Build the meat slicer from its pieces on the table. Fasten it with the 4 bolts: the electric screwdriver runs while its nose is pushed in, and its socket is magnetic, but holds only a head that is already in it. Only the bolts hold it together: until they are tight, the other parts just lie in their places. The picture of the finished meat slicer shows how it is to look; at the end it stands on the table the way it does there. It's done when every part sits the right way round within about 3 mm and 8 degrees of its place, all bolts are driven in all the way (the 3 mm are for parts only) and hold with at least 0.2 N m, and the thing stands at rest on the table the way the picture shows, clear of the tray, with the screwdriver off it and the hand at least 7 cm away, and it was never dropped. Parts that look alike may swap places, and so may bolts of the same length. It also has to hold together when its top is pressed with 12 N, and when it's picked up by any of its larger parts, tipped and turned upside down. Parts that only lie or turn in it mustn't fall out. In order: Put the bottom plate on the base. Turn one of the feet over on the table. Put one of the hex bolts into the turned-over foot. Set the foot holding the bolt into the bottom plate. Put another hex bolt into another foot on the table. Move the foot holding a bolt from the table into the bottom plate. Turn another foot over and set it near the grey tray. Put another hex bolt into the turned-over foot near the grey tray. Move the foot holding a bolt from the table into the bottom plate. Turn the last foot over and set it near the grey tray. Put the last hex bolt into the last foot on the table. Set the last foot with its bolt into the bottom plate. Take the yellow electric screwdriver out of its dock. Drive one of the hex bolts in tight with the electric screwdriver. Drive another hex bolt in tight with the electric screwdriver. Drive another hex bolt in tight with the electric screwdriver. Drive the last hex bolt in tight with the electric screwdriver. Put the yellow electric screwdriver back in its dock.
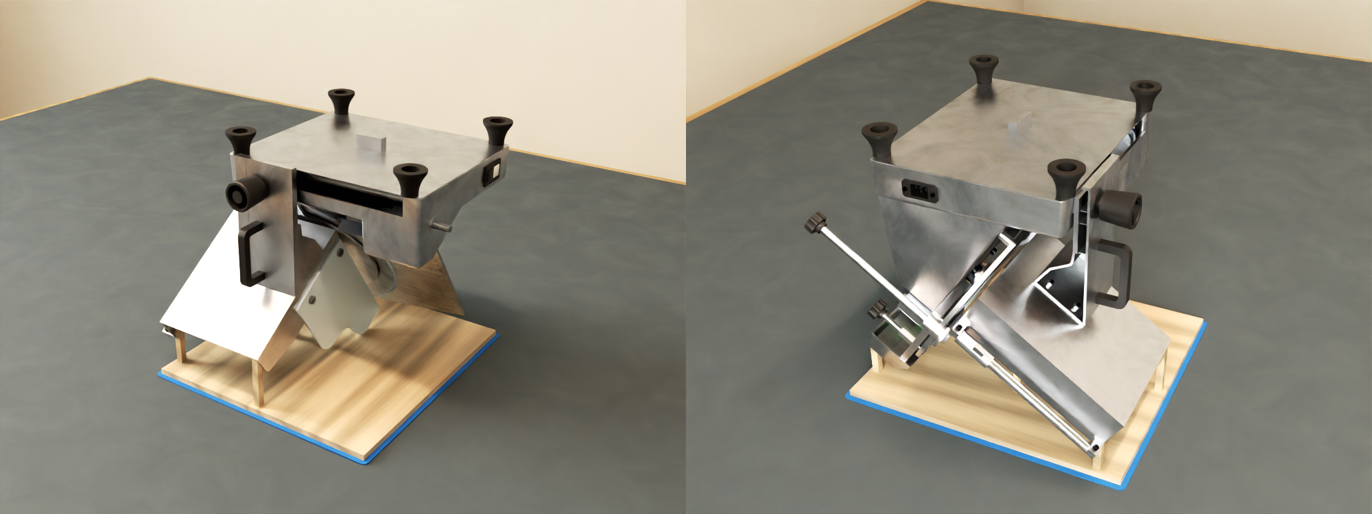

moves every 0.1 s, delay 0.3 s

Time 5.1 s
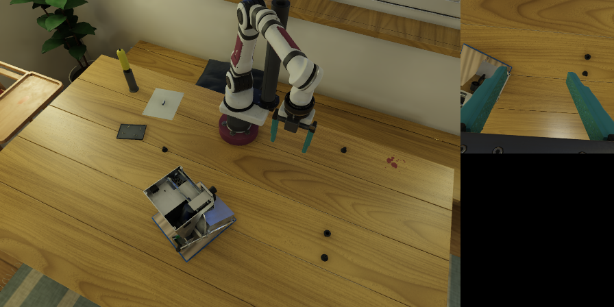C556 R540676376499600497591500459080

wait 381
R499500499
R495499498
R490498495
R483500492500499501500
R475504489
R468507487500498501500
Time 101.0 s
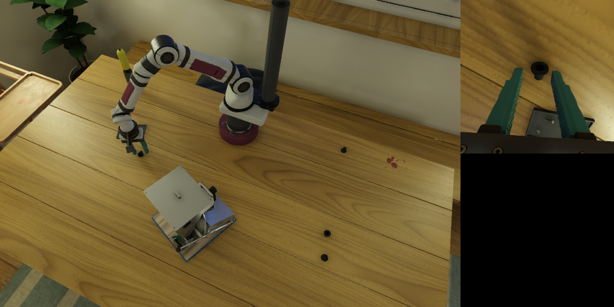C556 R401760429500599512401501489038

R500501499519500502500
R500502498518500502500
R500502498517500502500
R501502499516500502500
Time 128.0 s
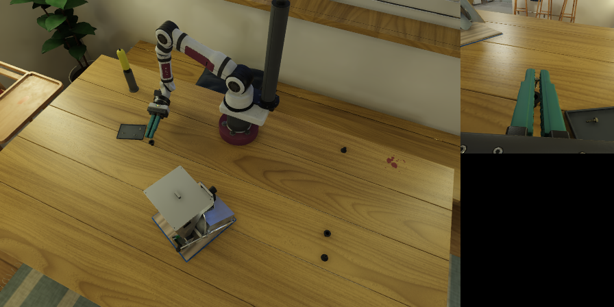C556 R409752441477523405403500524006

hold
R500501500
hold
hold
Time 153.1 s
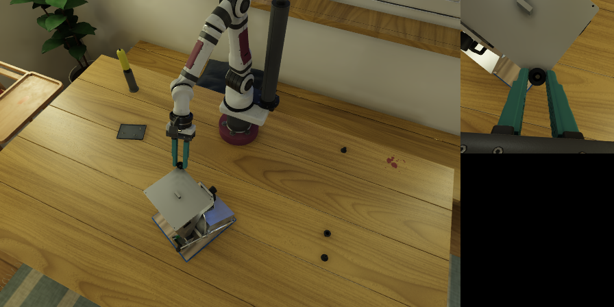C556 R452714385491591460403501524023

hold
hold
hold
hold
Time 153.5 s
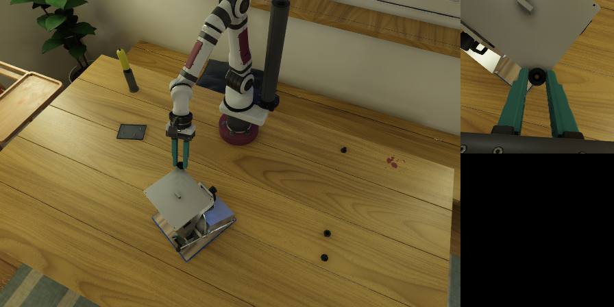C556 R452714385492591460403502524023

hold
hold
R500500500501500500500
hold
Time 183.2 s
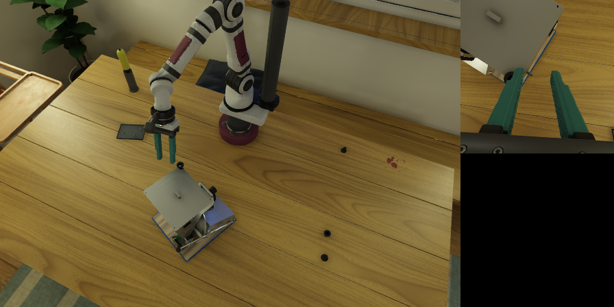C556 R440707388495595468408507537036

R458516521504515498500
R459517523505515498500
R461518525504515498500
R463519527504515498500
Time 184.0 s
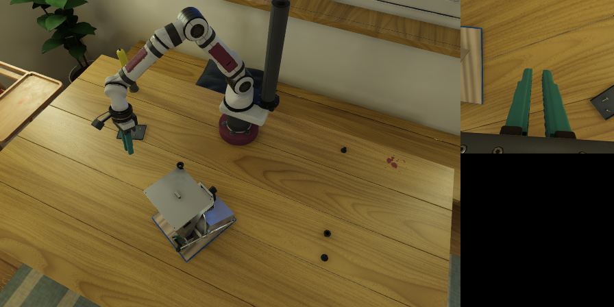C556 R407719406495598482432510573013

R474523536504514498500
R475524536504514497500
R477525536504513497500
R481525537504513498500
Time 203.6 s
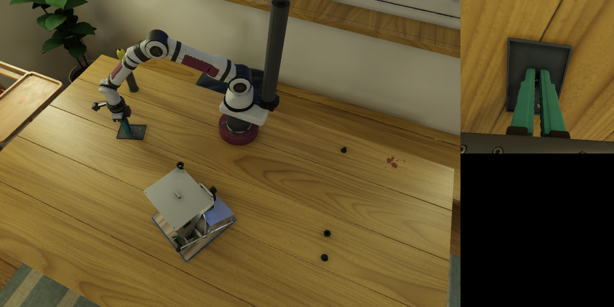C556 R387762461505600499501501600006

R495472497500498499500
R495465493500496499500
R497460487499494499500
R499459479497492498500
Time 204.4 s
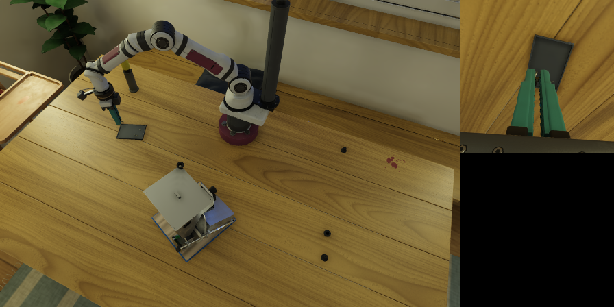C556 R384737454507600498489503599006

R513478456493484497500
R515481455493483497500
R518484455492483497500
R519486455491483497500
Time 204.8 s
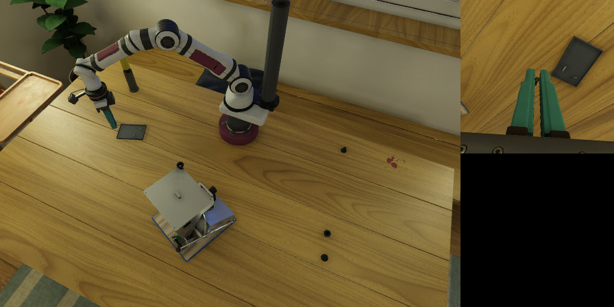C556 R388724436510599492468511594006

R521488456492483498500
R523490457492483498500
R523492458492484498500
R524493459491484497500
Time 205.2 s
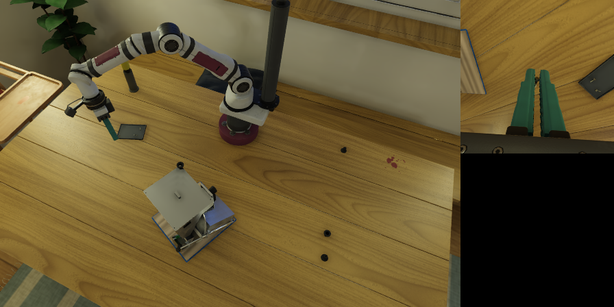C556 R395717416517597485446522581006

R525494460491483497500
R527494461491483498500
R529494462491484498500
R530494463491484498500
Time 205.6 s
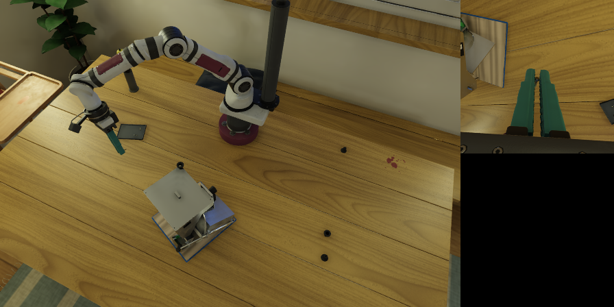C556 R404714398524595479428532562006

R531495464492484497500
R533496465492483497500
R534496466491483498500
R535496468490484497500
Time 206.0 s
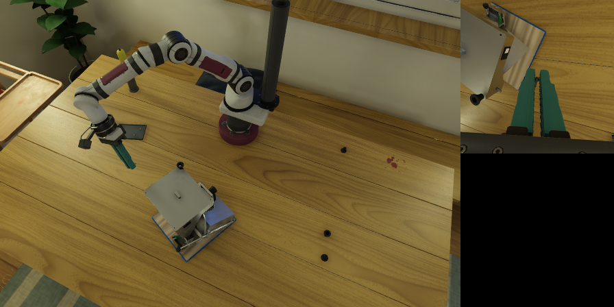C556 R416711381532591474417540538006

R536496469490484497500
R537496470491484497500
R538497471491484497500
R539497473490485497500
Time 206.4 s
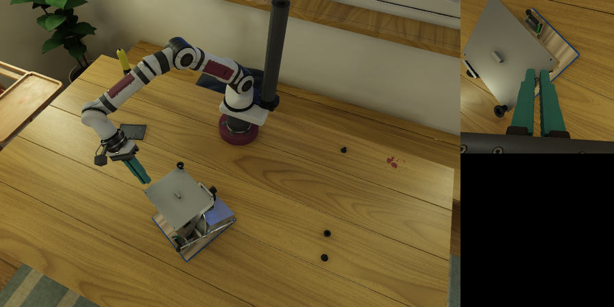C556 R431710366542586472412546511006

R540497474490485497500
R541497475490484497500
R543497477490485496500
R544497479490485496500
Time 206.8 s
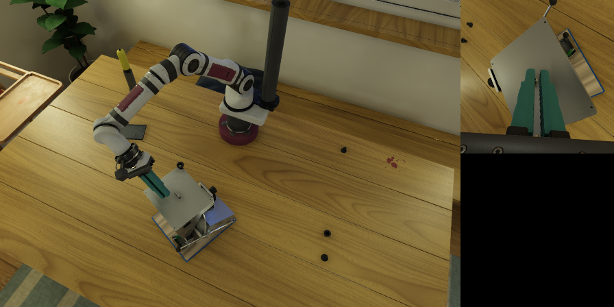C556 R447708353551581472414549484006

R545497480490485496500
R546497482489485496500
R547498484489485496500
R548499486489485495500
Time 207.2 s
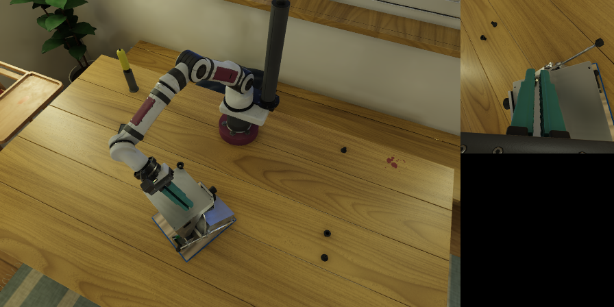C556 R464707343560576473422548461006

R548500487489486495500
R548500488489486495500
R549500490490486495500
R550500492489486494500
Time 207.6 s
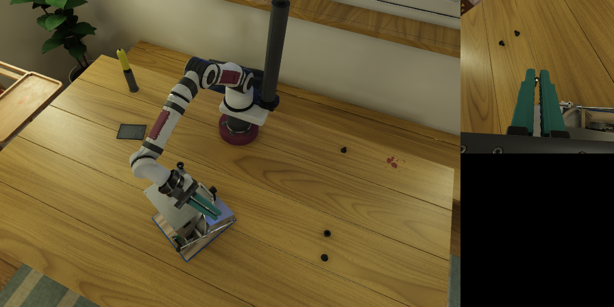C556 R487706334571567477438543434006

R551501494489486494500
R551502496489487494500
R552504497489487494500
R552507498489487493500
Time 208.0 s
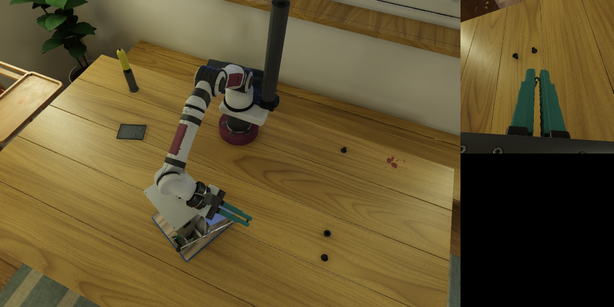C556 R510706330580558483458535416006

R552508500488488493500
R551509503488489493500
R549512504489489493500
R547516505490489493500
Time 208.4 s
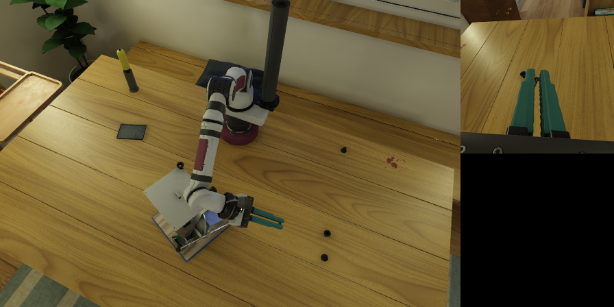C556 R530707328586550490476524406006

R546520507490490493500
R544524508490491493500
R541529509491493493500
R536535510492494494500
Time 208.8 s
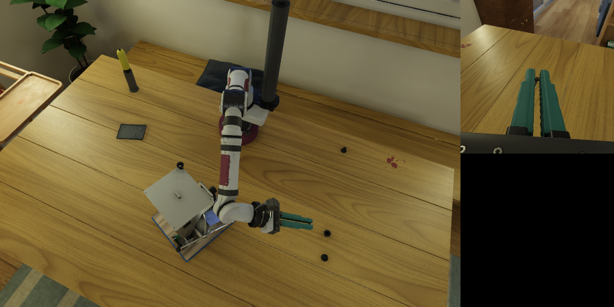C556 R555712330592538500496508400006

R531540511493495496500
R525544511495496497500
R517544510496498498500
R510543510497499499500
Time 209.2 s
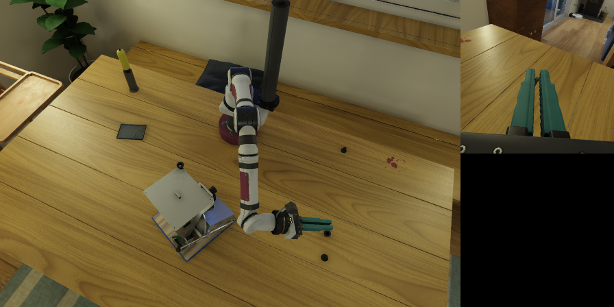C556 R573725334595529506508494400006

R506538509
R503531508
R501523506500500500500
R500514502
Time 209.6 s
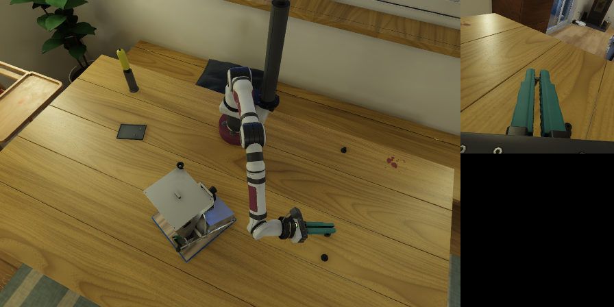C556 R579741338596527507511489401006

R500507500
R499504500
R499503500
R500501500
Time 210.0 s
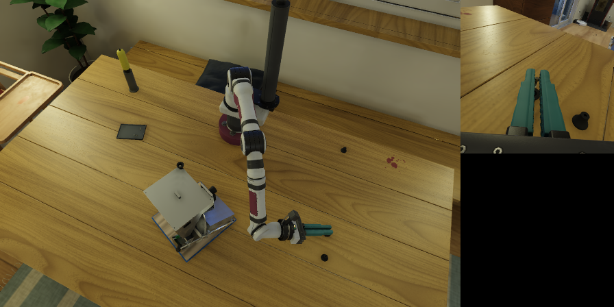C556 R580752340596526508511489401006

hold
hold
hold
hold
hold
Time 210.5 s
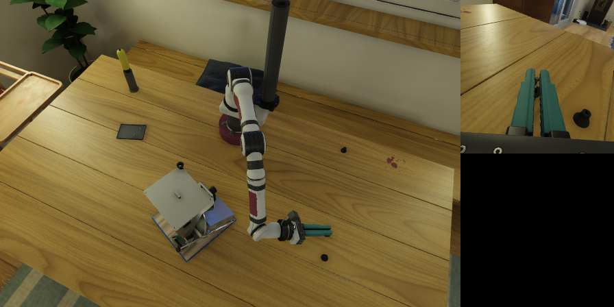C556 R580753340596526507511489401006

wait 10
R500501500
R500504500
R501506501
R501507501
R501507500
R501506500
R501504500
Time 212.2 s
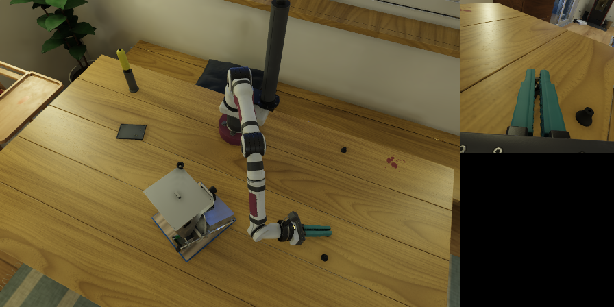C556 R580755340596526507511489401006

R500502500
hold
hold
hold
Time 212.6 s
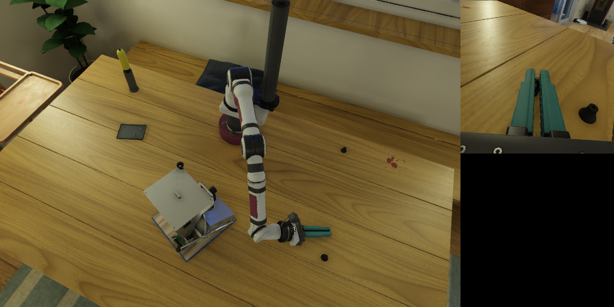C556 R581757340596526507511489401006

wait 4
R500500500501500500500
R500500499
R500500499501500500500
hold
hold
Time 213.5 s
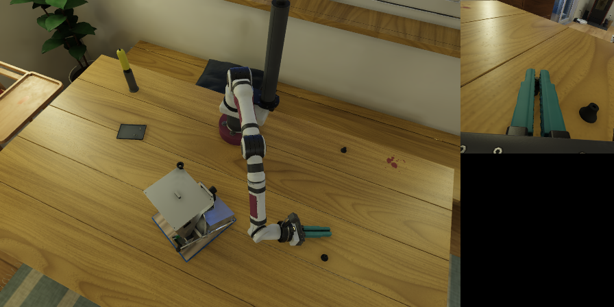C556 R581757340596526508511489401006

hold
hold
hold
hold
R500500500500500500505
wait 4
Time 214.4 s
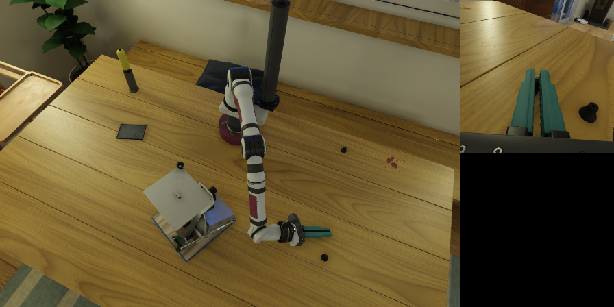C556 R581757340596526508511490401006

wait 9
R500500500500500500514
R500500500500500500507
hold
hold
hold
hold
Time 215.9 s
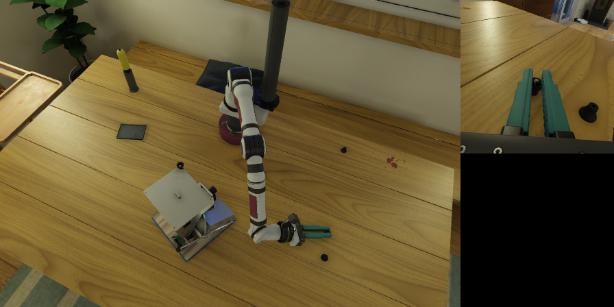C556 R581757340596526508511490401019

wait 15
R500498500
R500496500
R500493500
R500491500
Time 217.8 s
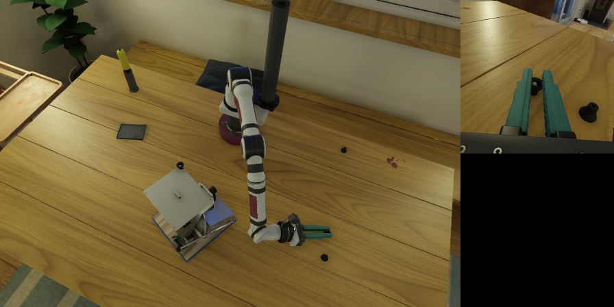C556 R581757340596526508511490401013

R501490502501499502500
R503489505501497504500
R504491507502495507500
R504496510503493510529
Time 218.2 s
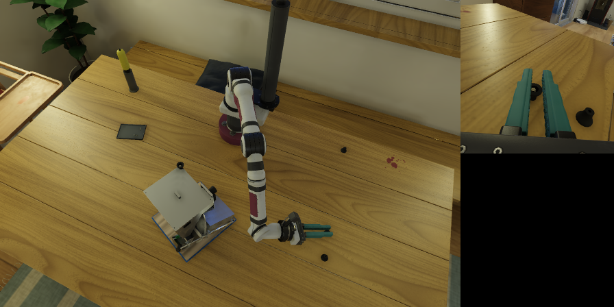C556 R581754340596526508511490401013

R504500511502493512500
R504502511502493513500
R503503509502493515500
R501504506501494516500
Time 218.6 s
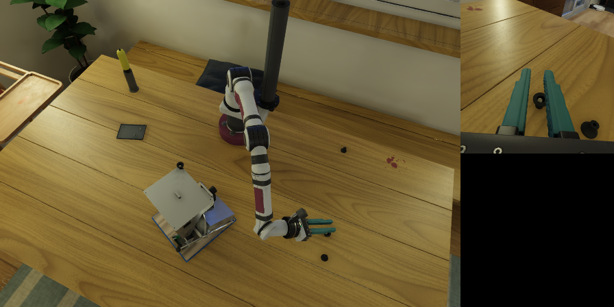C556 R583751344591538516520495402025

R499505504500496516500
R498504502499496516500
R497503500497497516500
R496503497496498516500
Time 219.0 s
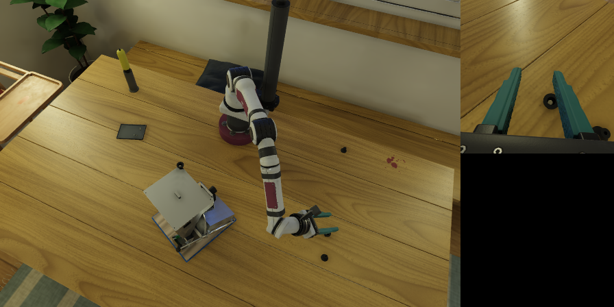C556 R584753347578557525529503404042

R495502494496499515500
R495502492495500515500
R496501490493501514500
R497501489493502513500
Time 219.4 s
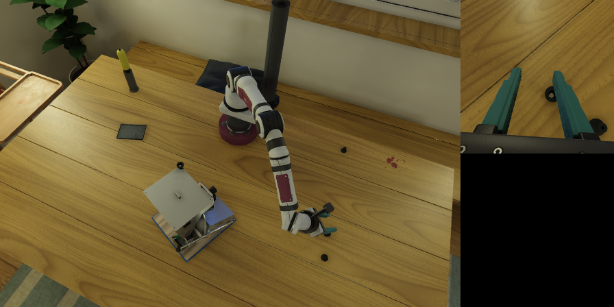C556 R583754347563573525531506405042

R498505490494502510500
R499509491495501507500
R499511494496501504500
R500511498
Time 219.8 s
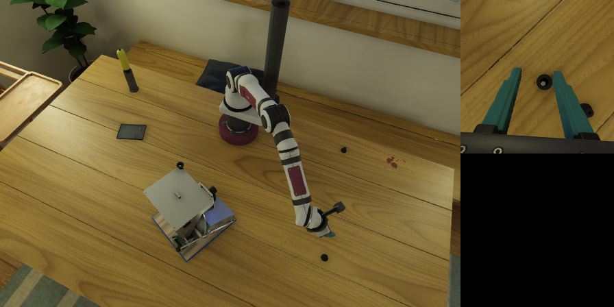C556 R581755343545588516529503404042

R500509500
R500507500
R500505499
R500503500
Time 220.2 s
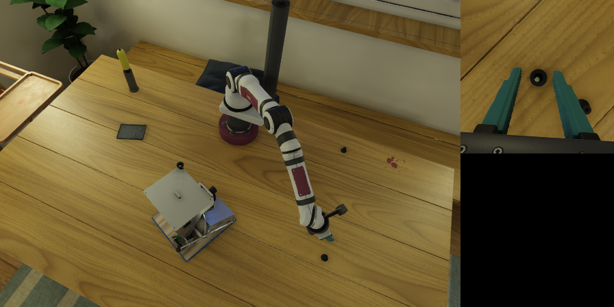C556 R580759341541591512527500404042

hold
R500501500
hold
R500500500
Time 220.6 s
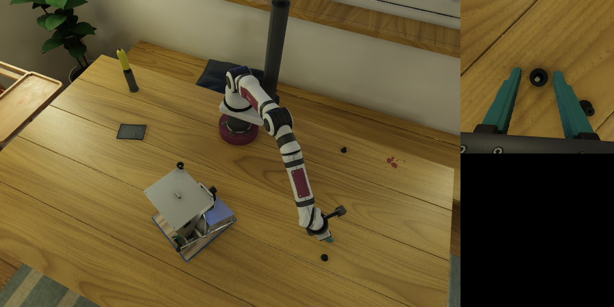C556 R580761341541591512527500404042

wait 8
R499498499
R499497498
R499498498
hold
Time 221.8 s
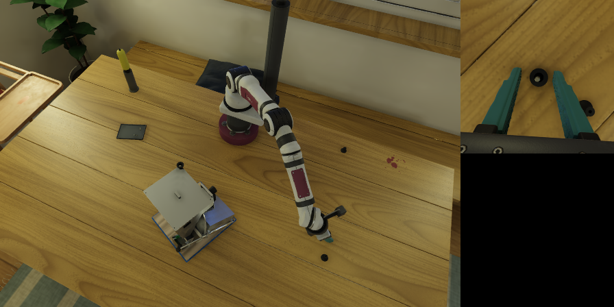C556 R580761341541591512527500404042

hold
R500500500500500501460
R500500500500500501460
R500500500500500500460
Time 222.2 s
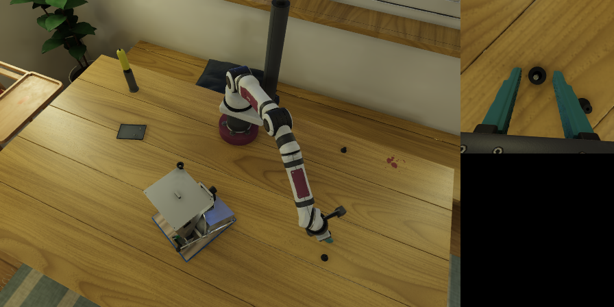C556 R580760340541591512527500404042

R500500500500500499468
hold
hold
hold
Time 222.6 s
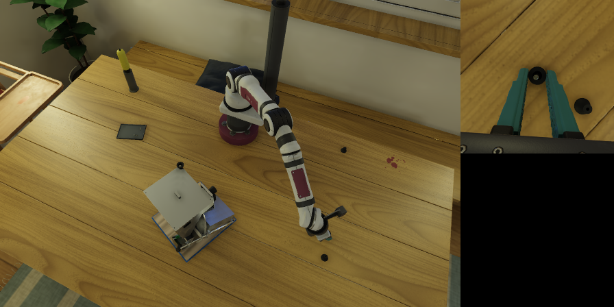C556 R580760340540591512527500404023

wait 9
R500499500
R500496500
R500493500
R500490500
R497487499500499501500
R490484498500497501500
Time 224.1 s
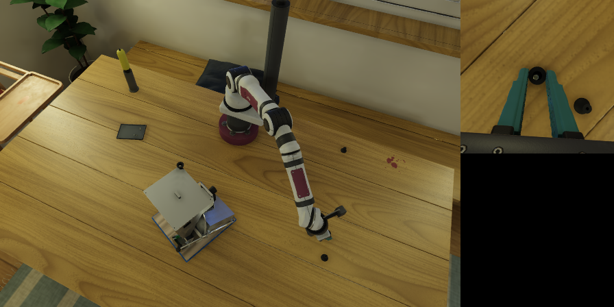C556 R580760340541591512527500404023

R481481495500495501500
R472481493500494501500
R465481492500493501500
R460480493500492502500
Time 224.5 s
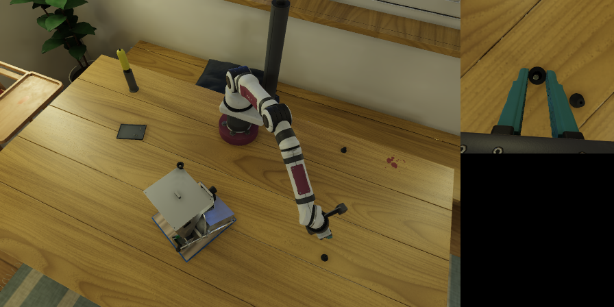C556 R578754339540591512529500404023

R456480494500492502500
R454481495500492502500
R454482497500492502500
R454482499501493502500
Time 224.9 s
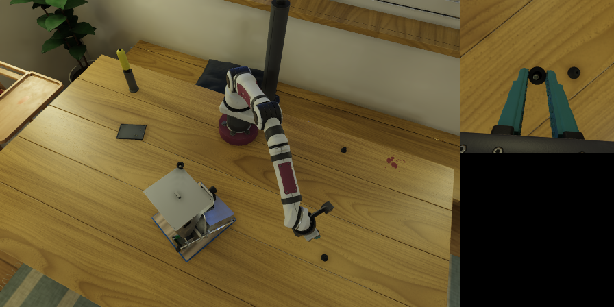C556 R566746336538591515538500407023

R455481500501494502500
R455481501501494502500
R454481504501494501500
R455481505501495501500
